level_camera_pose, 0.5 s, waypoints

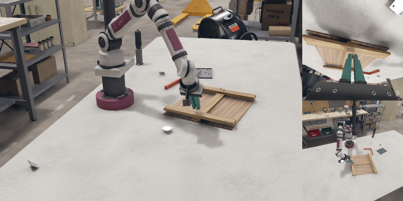R 157 597 1251, 22 83 51, -92 1 38, 6. Camera 1419, -1 41 91, 100 4 0
R539649563522583551408501538006

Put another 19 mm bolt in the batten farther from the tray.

R539651563521584551408500538000
